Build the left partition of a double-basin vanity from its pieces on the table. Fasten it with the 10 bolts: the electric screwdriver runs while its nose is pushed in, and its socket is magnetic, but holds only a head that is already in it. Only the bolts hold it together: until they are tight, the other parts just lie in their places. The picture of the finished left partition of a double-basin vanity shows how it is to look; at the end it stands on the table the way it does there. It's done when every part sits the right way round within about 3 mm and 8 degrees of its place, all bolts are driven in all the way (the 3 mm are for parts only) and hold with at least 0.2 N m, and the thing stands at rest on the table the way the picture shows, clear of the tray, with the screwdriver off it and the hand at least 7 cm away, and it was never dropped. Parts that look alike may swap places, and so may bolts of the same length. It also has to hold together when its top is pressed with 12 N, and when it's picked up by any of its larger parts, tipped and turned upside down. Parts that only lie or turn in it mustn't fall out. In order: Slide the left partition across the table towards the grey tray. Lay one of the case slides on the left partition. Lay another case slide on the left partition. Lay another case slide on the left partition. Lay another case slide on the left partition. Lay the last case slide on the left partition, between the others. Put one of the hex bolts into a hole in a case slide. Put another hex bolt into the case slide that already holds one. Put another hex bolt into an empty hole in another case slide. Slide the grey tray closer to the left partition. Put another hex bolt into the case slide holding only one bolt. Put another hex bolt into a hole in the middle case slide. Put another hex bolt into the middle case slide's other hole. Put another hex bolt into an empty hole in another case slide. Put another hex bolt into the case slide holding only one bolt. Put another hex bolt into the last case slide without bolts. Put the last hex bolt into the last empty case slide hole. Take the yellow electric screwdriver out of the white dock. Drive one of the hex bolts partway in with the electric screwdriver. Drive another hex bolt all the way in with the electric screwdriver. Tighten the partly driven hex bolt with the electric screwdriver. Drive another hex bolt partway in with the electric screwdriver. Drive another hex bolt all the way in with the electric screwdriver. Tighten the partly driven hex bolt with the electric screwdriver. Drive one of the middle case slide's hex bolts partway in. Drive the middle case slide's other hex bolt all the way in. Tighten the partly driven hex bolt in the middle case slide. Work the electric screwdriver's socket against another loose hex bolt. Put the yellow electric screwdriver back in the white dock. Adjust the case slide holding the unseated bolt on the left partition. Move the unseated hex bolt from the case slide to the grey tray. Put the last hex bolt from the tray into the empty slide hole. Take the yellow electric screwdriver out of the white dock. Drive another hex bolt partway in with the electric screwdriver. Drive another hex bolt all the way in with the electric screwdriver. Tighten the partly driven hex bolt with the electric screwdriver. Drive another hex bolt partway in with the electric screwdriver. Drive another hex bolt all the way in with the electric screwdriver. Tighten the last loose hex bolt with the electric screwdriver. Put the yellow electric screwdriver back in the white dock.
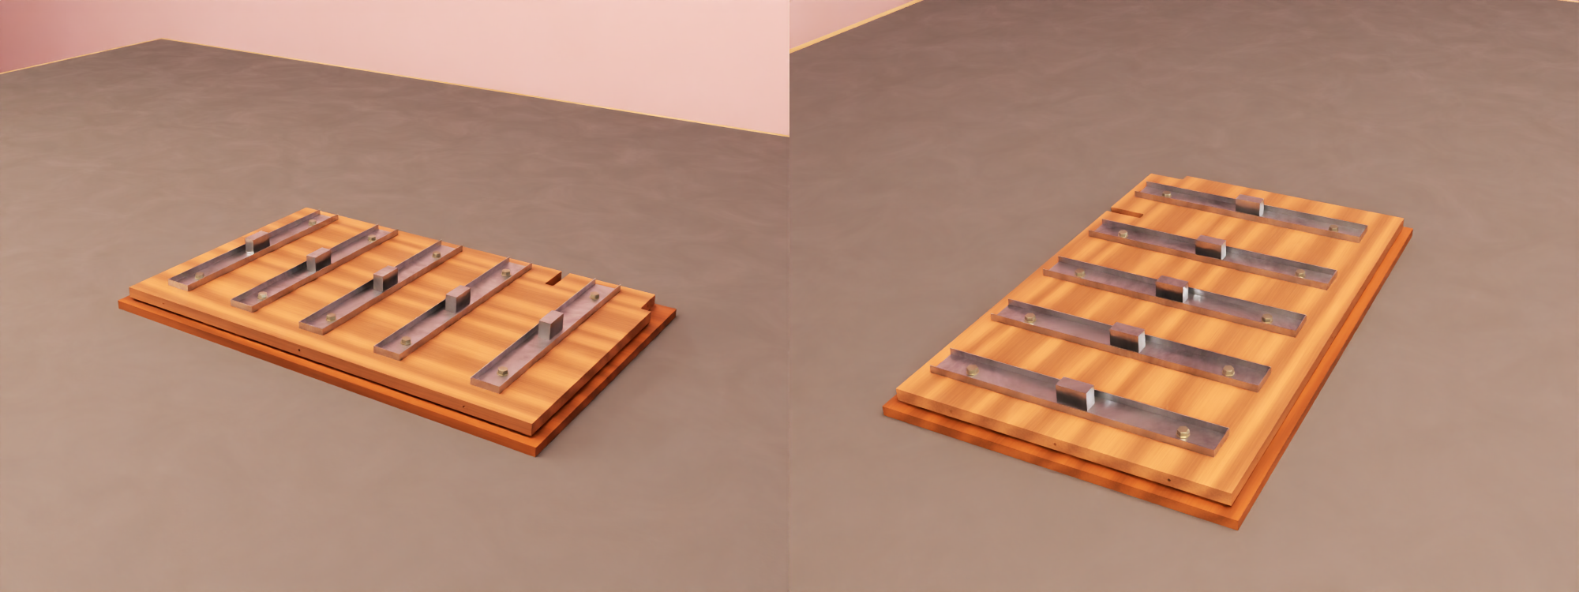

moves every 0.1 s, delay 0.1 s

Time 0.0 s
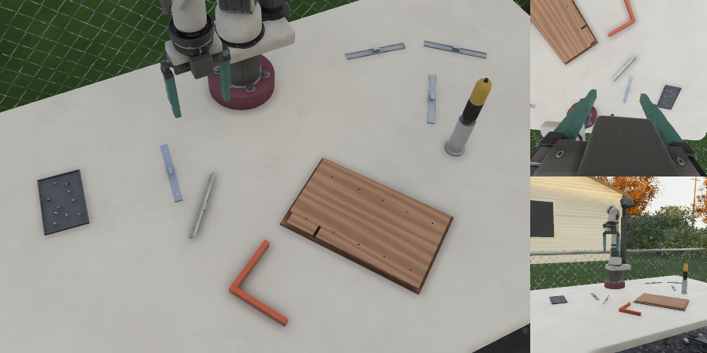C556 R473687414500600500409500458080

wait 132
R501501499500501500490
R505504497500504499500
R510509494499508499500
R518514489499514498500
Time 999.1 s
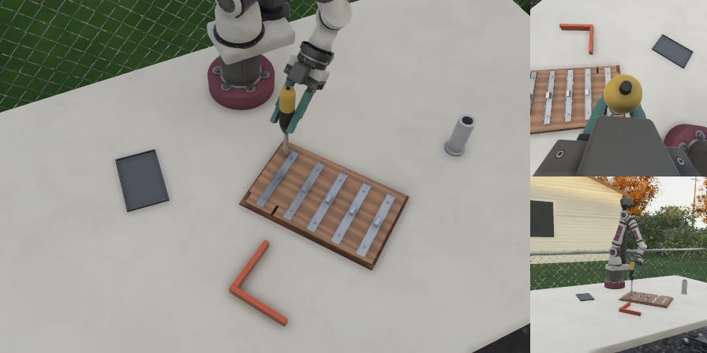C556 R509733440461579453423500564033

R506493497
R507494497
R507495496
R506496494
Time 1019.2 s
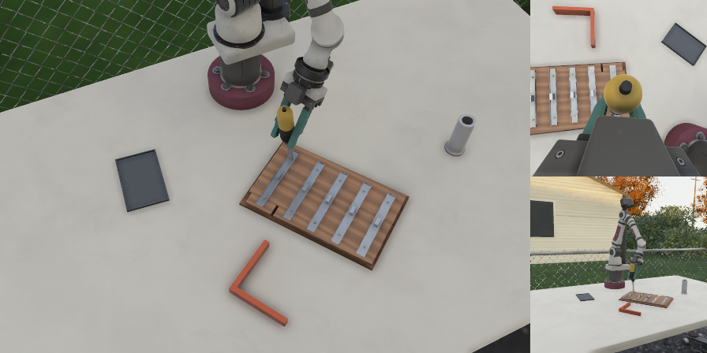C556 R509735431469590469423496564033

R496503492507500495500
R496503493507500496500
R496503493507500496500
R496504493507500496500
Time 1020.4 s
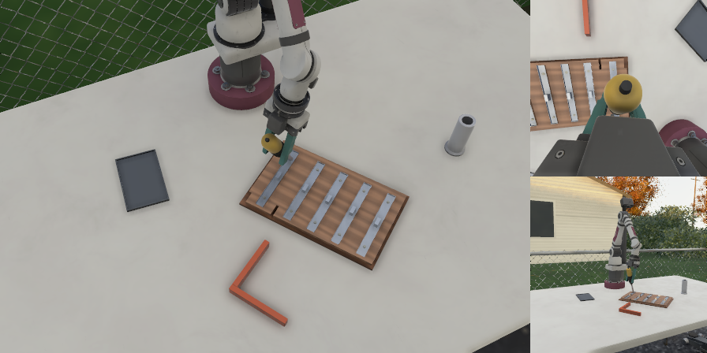C556 R505740425483598492422491562033

hold
hold
hold
hold
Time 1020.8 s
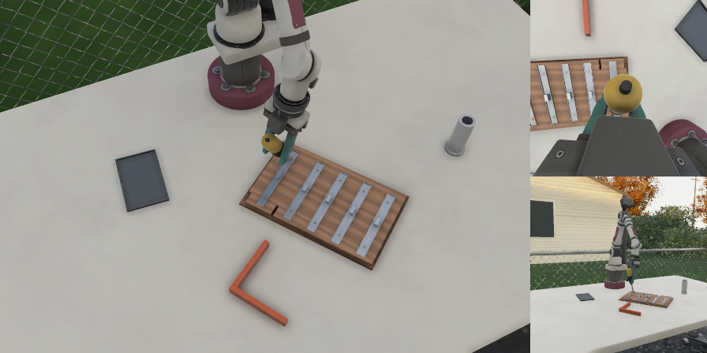C556 R505740425483598492422491562033

hold
hold
hold
hold
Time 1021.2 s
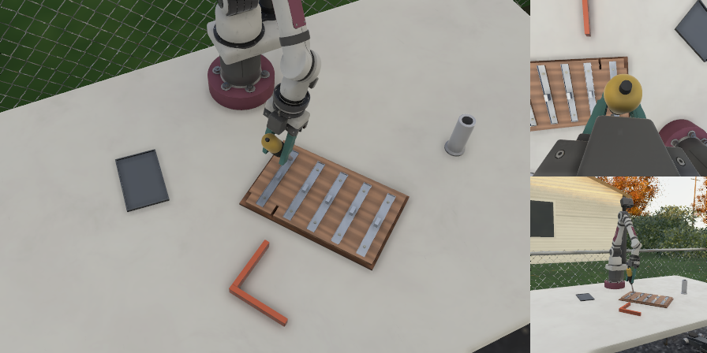C556 R505740425483598492422491562033

hold
hold
hold
hold
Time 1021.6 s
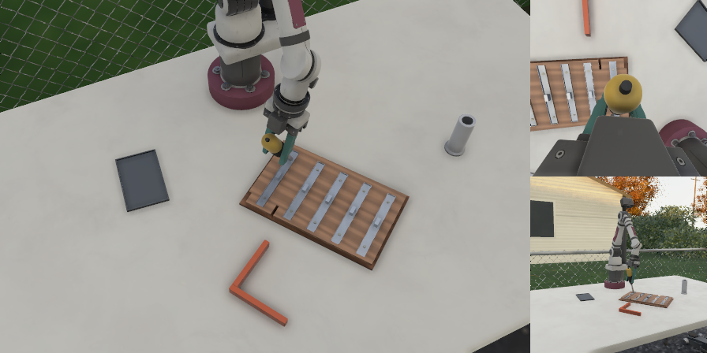C556 R505740425483598492422491562033

hold
hold
hold
hold
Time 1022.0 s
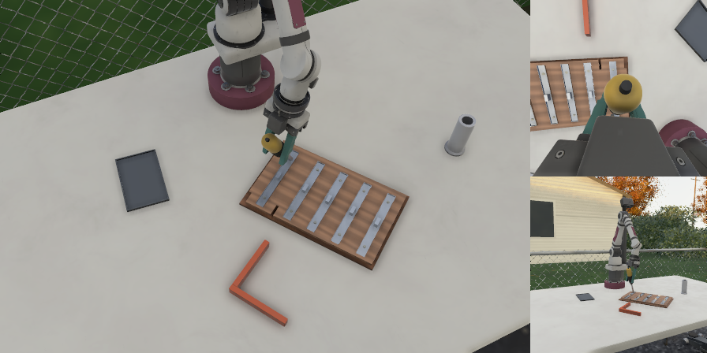C556 R505740425483598492422491562033

hold
hold
hold
hold
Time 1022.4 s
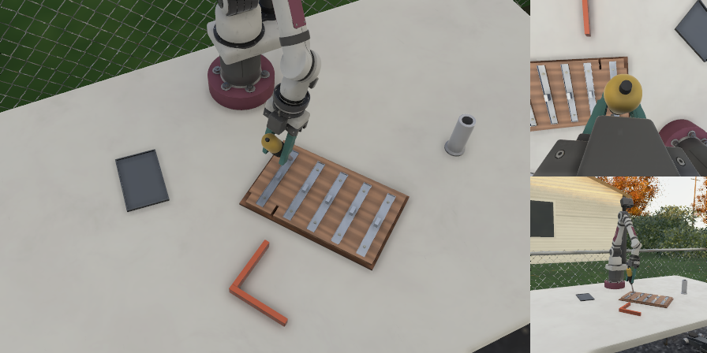C556 R505740425483598492422491562033

hold
hold
hold
hold
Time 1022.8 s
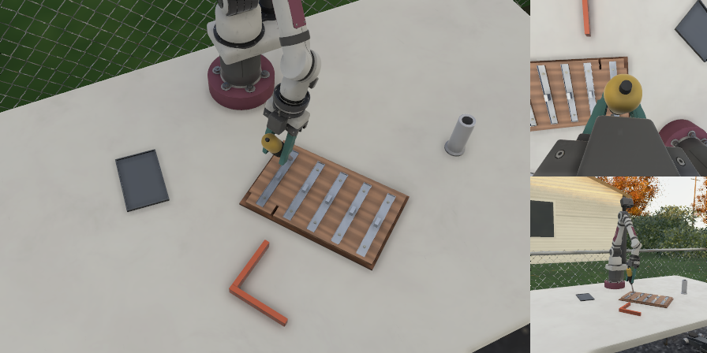C556 R505740425483598492422491562033

hold
hold
hold
hold
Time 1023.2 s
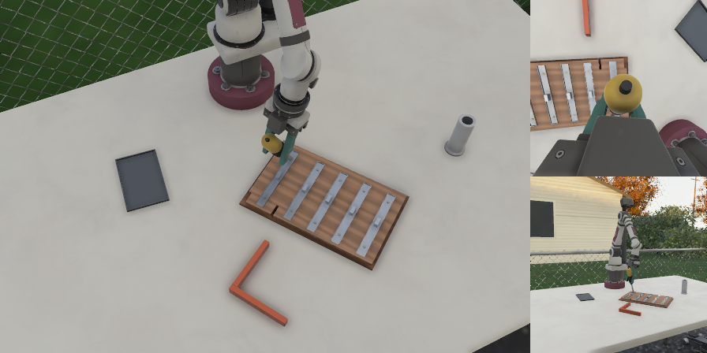C556 R505740425483598492422491562033

hold
hold
hold
hold
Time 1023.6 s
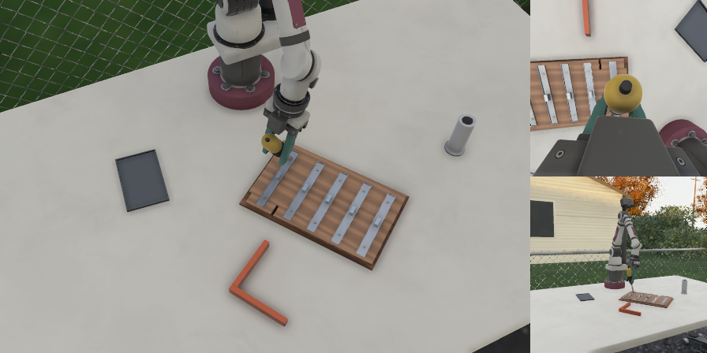C556 R505740425483598492422491562033

hold
hold
hold
hold
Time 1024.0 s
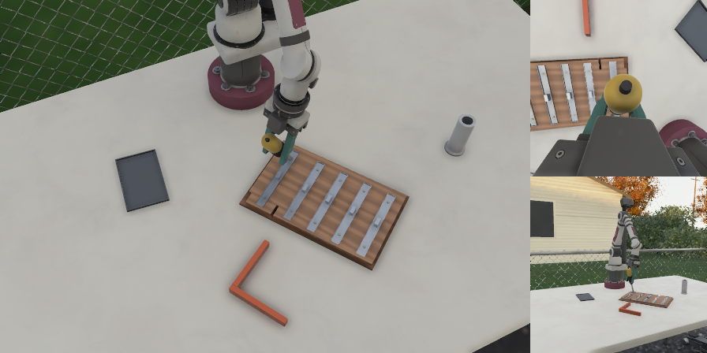C556 R505740425483598492422491562033

hold
hold
hold
hold
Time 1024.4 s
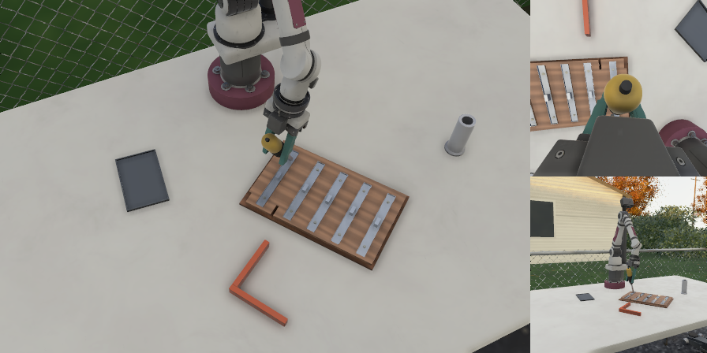C556 R505740425483598492422491562033

hold
hold
hold
hold
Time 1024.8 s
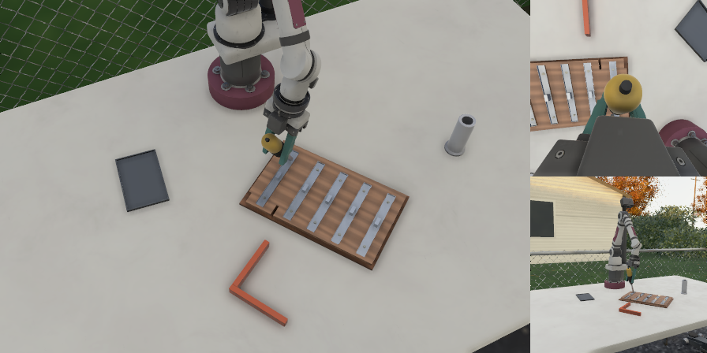C556 R505740425483598492422491562033

hold
hold
R501499500
R502498502498500501500
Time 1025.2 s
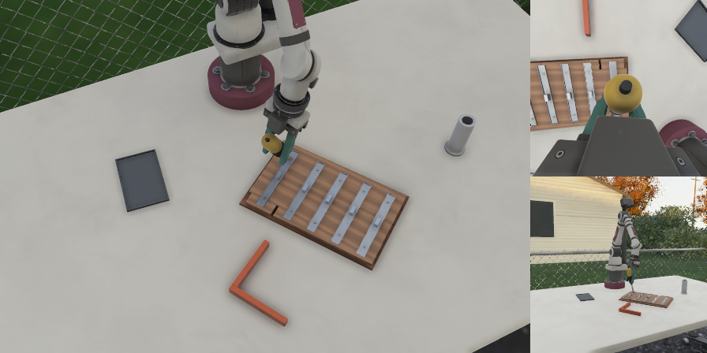C556 R505740425483598492422491562033

R503497504496500502500
R503496506494500503500
R504496507494500503500
R504496507493501504500
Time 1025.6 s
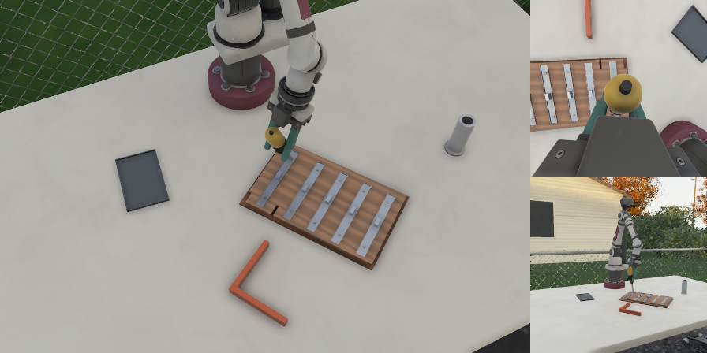C556 R506739427479597485422493562033

R505496508493501504500
R505496508493500504500
R505497508493500504500
R505497508493500504500
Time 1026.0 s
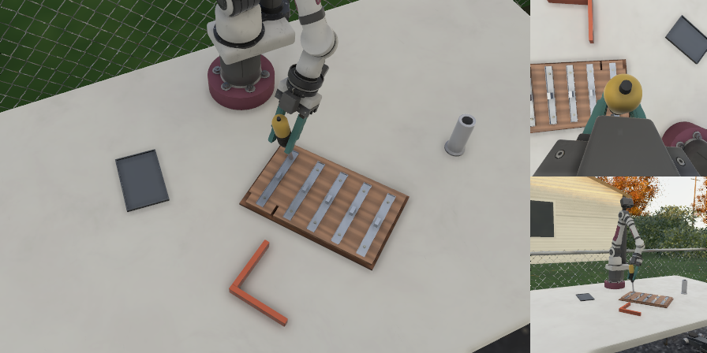C556 R509736430472592473422495563033

R505498508493500504500
R504498509492500504500
R504498509492501504500
R504499508493501504500
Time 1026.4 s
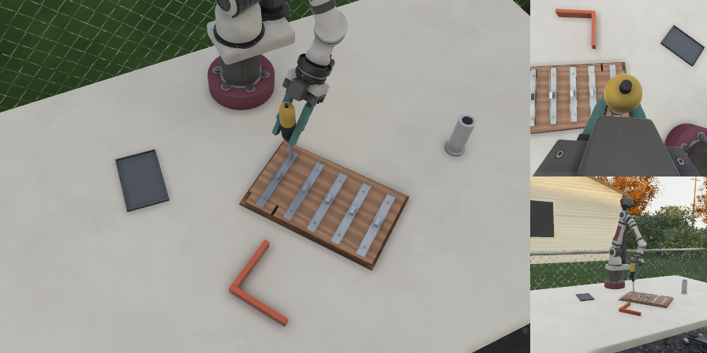C556 R511735434466586462423497563033

R504500507494500503500
R504500507495500503500
R504500506495500503500
R503500504496500502500
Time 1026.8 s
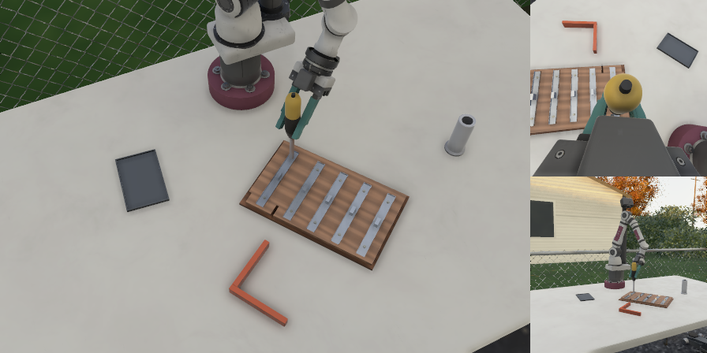C556 R512734437461579453423499563033

R502501503
hold
hold
hold
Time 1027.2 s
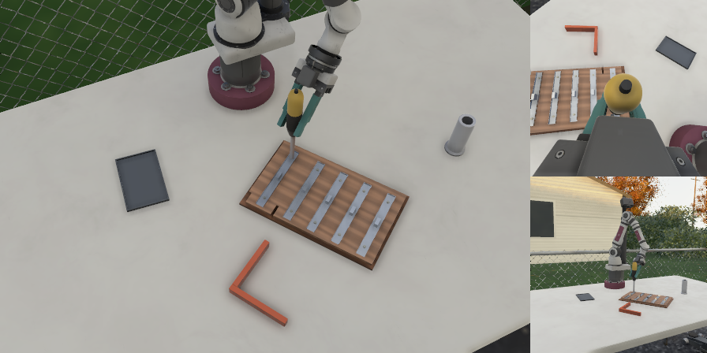C556 R513734438460578452423500563033

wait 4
R500503500
R500504500
R500504500
R501504500
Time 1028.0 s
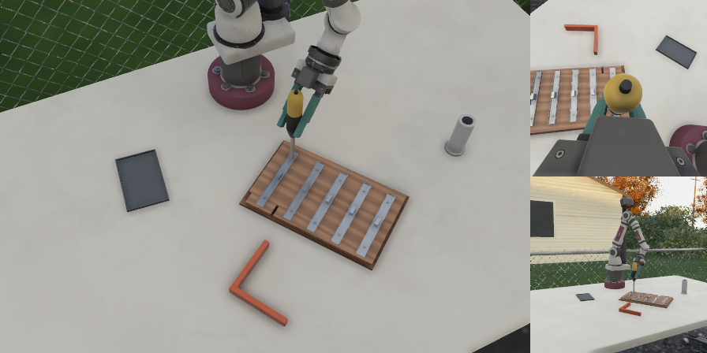C556 R513734438460578452423500563033

hold
hold
R500504500500500499500
hold
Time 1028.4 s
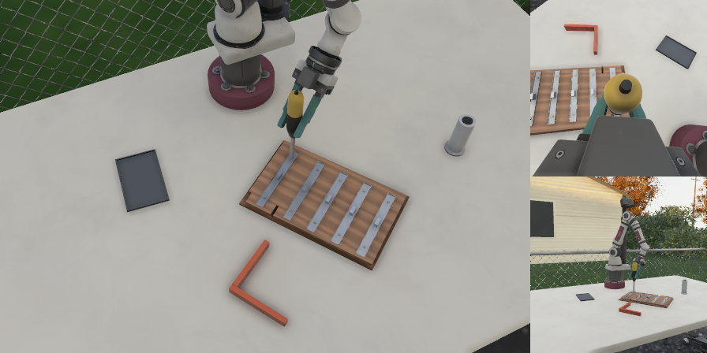C556 R513734438460578452423499563033

hold
R500505500
hold
hold
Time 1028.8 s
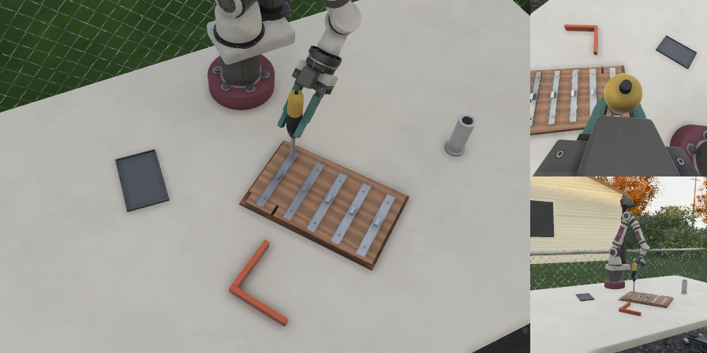C556 R513735438460577451423500563033

R500505499
hold
hold
hold
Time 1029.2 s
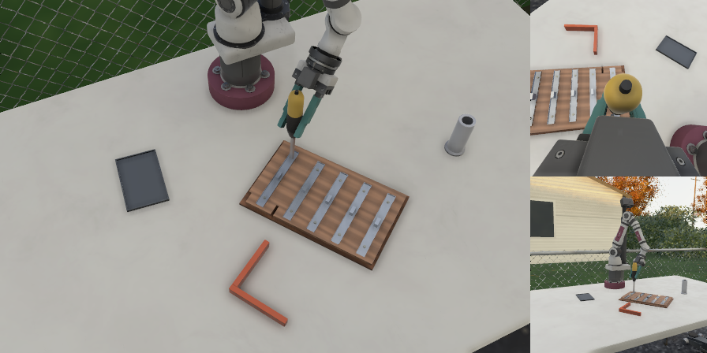C556 R513735438460578451423499563033

hold
hold
hold
hold
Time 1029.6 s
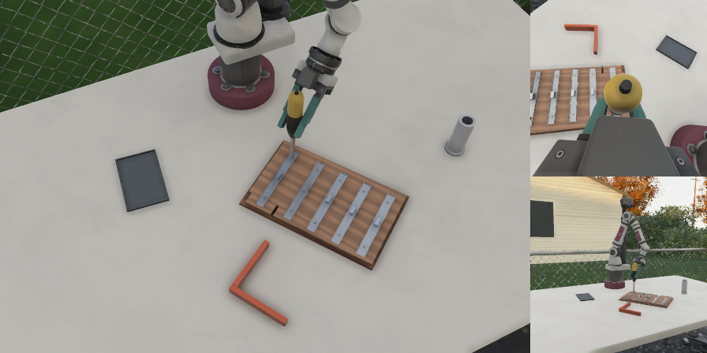C556 R513735438460578452423499563033

hold
hold
hold
hold
